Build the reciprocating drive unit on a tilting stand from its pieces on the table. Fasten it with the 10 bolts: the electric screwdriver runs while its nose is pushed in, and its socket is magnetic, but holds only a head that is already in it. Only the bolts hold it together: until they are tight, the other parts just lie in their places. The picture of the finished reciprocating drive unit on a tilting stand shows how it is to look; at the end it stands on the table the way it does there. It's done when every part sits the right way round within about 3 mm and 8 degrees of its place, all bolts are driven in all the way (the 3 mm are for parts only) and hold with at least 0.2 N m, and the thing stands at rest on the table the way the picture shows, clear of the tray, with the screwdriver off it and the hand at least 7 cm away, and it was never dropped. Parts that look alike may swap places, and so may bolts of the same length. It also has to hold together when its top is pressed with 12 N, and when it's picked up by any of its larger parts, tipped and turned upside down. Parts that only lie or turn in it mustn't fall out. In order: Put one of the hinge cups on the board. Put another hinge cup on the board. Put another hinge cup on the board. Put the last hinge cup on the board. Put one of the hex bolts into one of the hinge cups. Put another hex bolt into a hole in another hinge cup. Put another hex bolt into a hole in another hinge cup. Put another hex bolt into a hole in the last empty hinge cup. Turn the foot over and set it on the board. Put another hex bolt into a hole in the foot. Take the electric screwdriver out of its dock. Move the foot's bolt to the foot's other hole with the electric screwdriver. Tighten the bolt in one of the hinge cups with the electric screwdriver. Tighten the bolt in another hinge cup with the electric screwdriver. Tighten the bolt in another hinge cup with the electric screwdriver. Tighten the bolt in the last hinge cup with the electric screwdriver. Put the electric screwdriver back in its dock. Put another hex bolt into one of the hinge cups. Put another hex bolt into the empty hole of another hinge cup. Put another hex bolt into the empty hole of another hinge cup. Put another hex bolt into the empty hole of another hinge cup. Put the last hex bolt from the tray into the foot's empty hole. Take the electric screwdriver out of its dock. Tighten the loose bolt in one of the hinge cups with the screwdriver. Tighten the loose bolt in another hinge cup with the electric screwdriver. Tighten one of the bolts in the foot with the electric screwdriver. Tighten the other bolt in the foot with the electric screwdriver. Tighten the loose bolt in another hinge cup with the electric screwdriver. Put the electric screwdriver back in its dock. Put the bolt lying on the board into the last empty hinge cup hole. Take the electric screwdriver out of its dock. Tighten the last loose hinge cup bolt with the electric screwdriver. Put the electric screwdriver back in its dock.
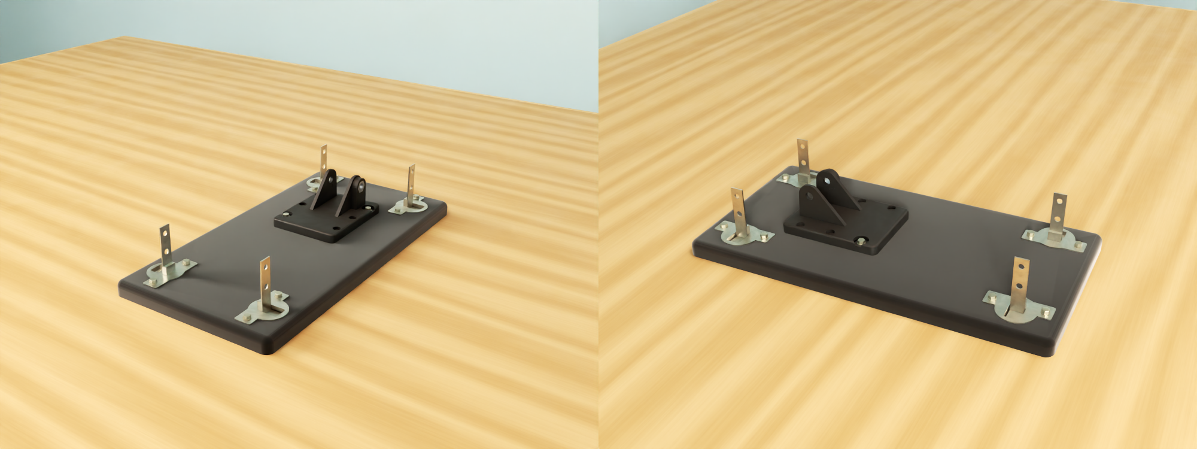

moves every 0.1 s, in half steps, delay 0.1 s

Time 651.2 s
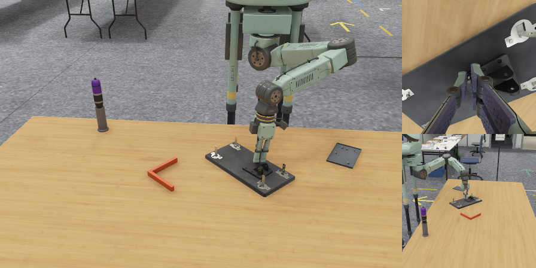C531 R553688527492600495519496402005e632609580

hold
hold
hold
hold
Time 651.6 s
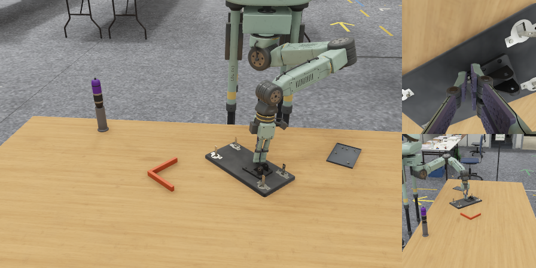C531 R553688527492600495519496402005e632609580

hold
R502502500
hold
hold
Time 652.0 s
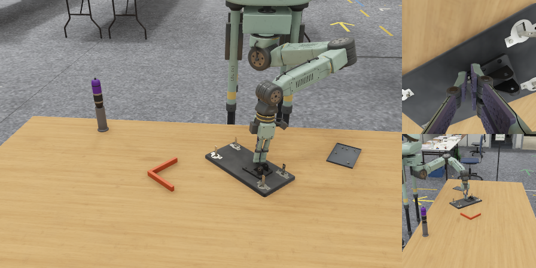C531 R553688527492600495519496402005e632609580

hold
hold
hold
hold
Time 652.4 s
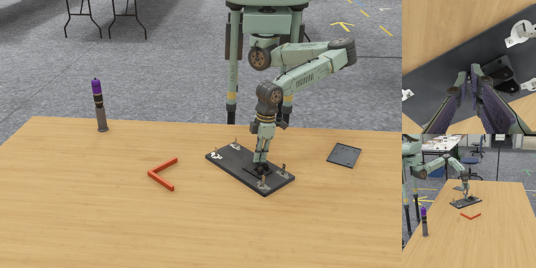C531 R553688527492600495519496402005e632609580

hold
hold
hold
hold
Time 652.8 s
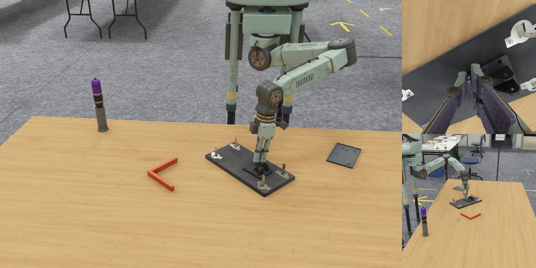C531 R553688527492600495519496402005e632609580

hold
hold
hold
hold
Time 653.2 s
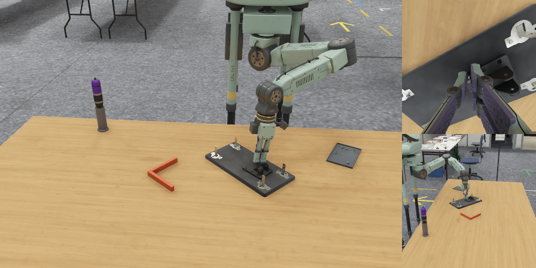C531 R553688527492600495519496402005e632609580

R502504500
hold
hold
R500504500
hold
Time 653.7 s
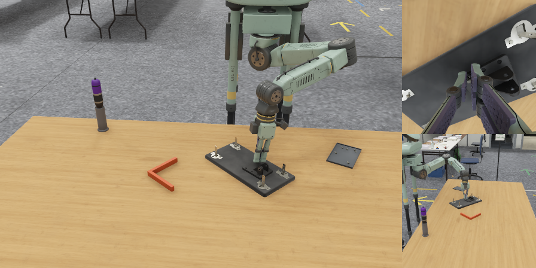C531 R554688527492600495519496402005e632609580

hold
R498504500
hold
hold
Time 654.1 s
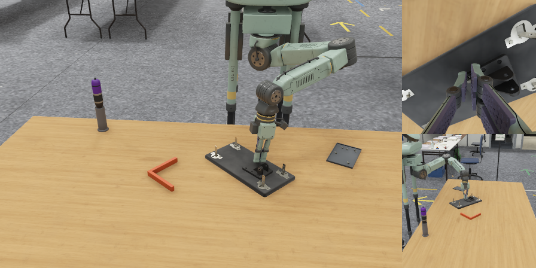C531 R554688527493600495519496402005e632609580

hold
R500504502
hold
R501506502
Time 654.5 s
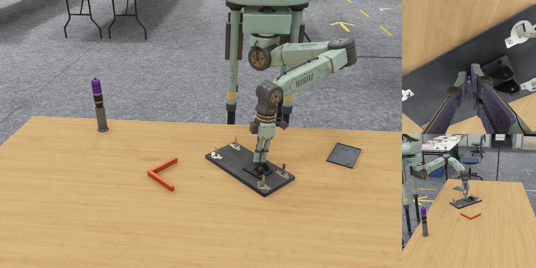C531 R554688527492600495519496402005e632609580

R502506500
hold
hold
R498498500
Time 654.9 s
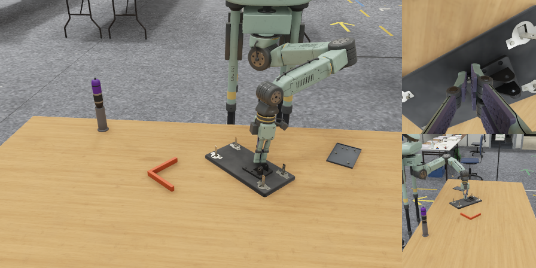C531 R554688527492600495519496402005e632609580

hold
hold
hold
hold
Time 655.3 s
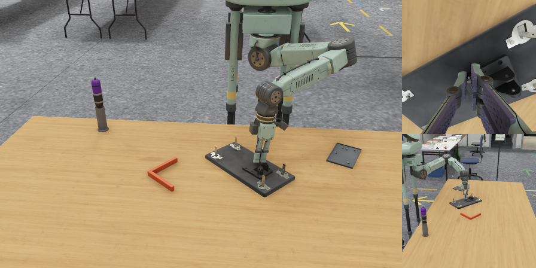C531 R554688527493600495519496402005e632609580

hold
hold
hold
hold
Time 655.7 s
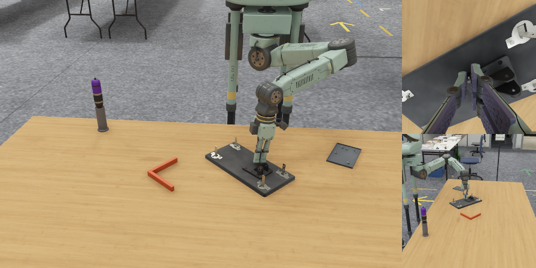C531 R554688527492600495519496402005e632609580

R500502500
hold
hold
hold
R500502500
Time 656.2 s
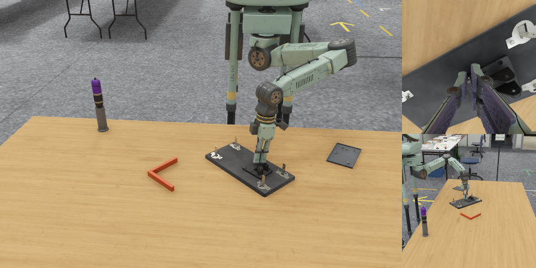C531 R554688527492600495519496402005e632609580

hold
R500502502
R500502502
R500502500
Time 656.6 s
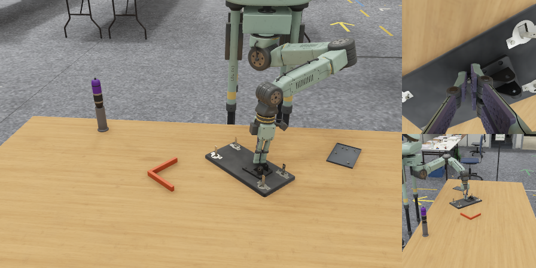C531 R553689527492600495519496402005e632609580

hold
hold
R500502500
hold
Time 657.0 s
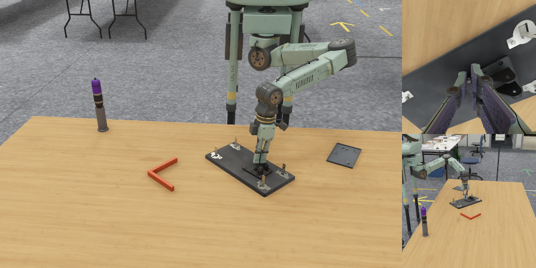C531 R553689527492600495519496402005e632609580

hold
hold
hold
hold
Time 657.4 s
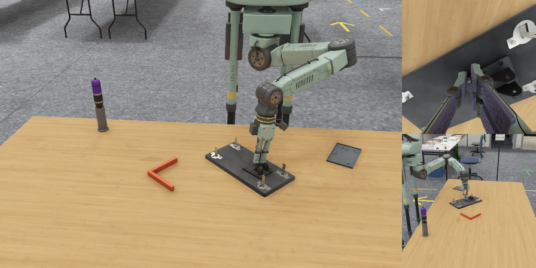C531 R553689527492600495519496402005e632609580

hold
hold
hold
hold
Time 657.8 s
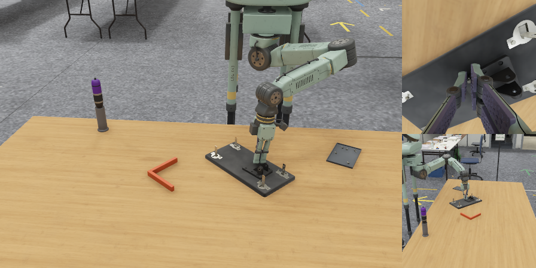C531 R553689527492600495519496402005e632609580

hold
hold
hold
hold
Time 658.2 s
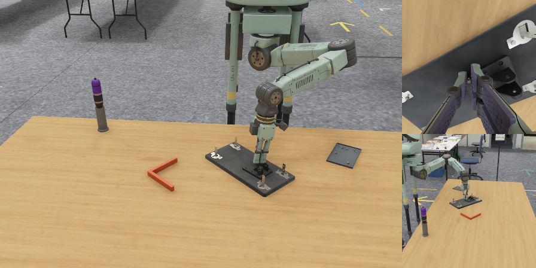C531 R553689527492600495519496402005e632609580

hold
hold
hold
hold
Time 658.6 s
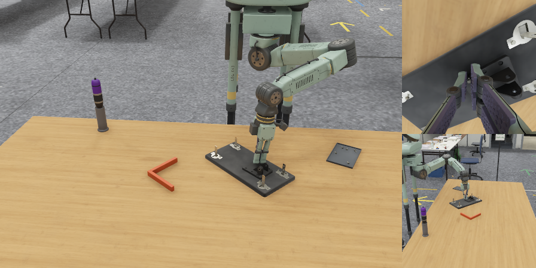C531 R553689527492600495519496402005e632609580

hold
hold
hold
hold
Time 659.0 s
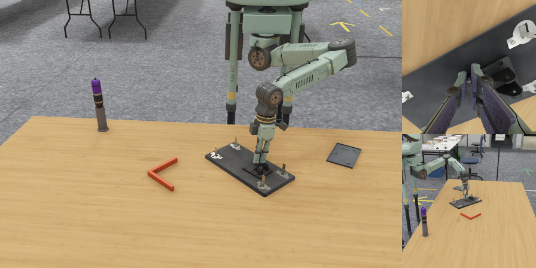C531 R553689527492600495519496402005e632609580

hold
hold
hold
hold
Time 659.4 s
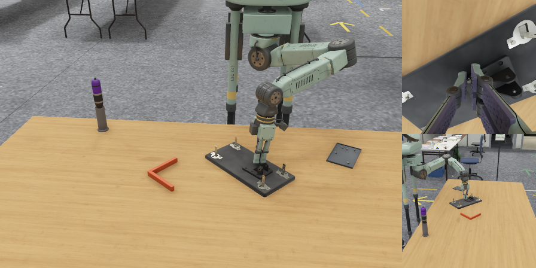C531 R553689527492600495519496402005e632609580

hold
hold
hold
hold
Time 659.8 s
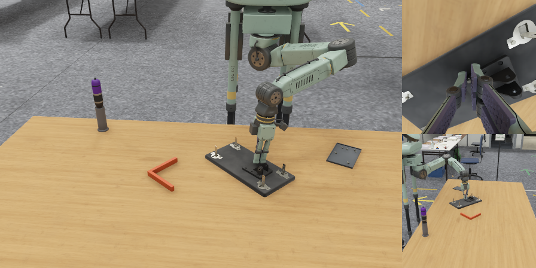C531 R553689527492600495519496402005e632609580

hold
hold
hold
hold
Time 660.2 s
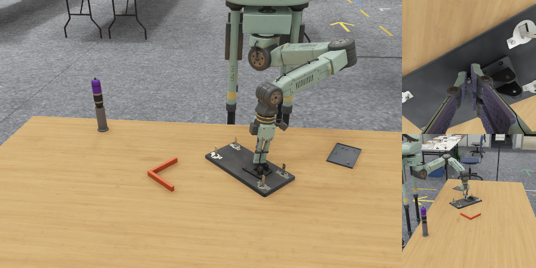C531 R553689527492600495519496402005e632609580

hold
hold
hold
hold
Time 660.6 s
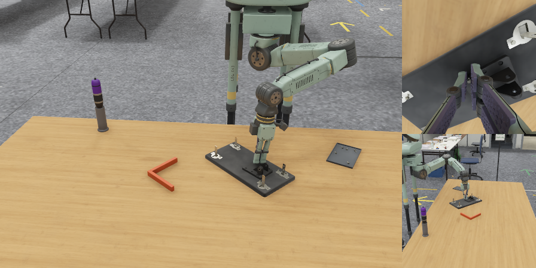C531 R553689527492600495519496402005e632609580

hold
hold
hold
hold
hold
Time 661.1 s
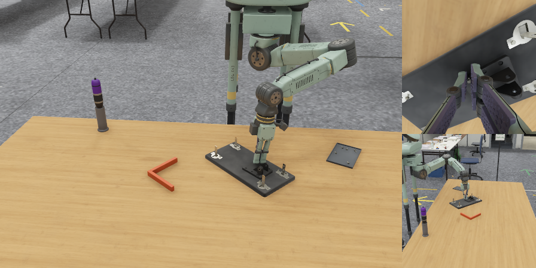C531 R553689527492600495519496402005e632609580

hold
hold
hold
hold
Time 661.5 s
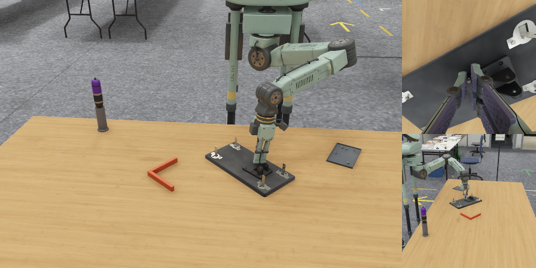C531 R553689527492600495519496402005e632609580

hold
hold
hold
hold
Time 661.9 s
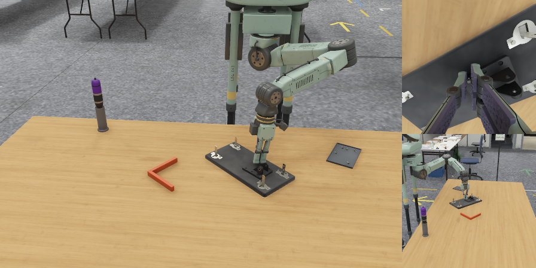C531 R553689527492600495519496402005e632609580

hold
hold
hold
hold
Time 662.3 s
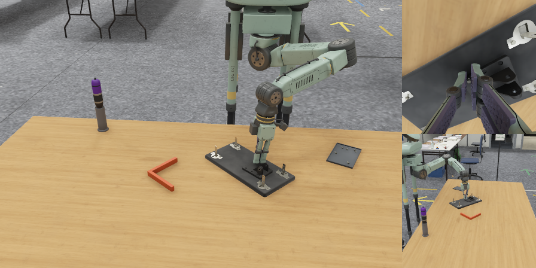C531 R553689527492600495519496402005e632609580

hold
hold
hold
hold
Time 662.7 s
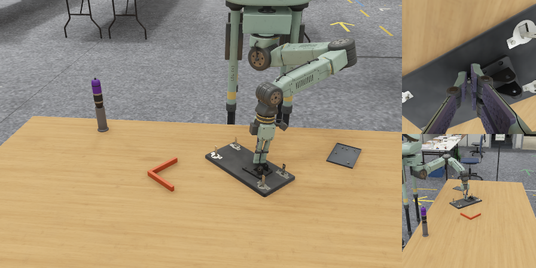C531 R553689527492600495519496402005e632609580

hold
hold
hold
hold
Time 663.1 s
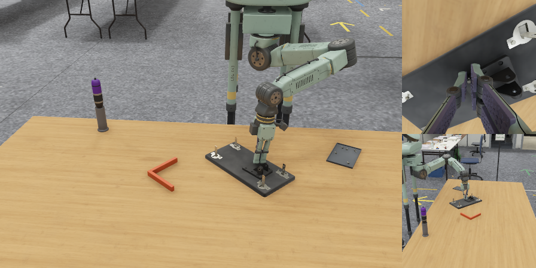C531 R553689527492600495519496402005e632609580

hold
hold
R500502500500500500514
R500502500500500500504
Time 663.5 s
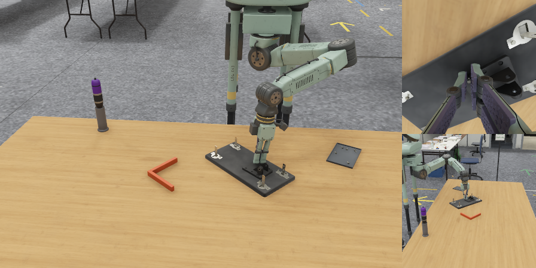C531 R553689527492600495519496402009e632609580

hold
R500500500
R500496498
R500484498
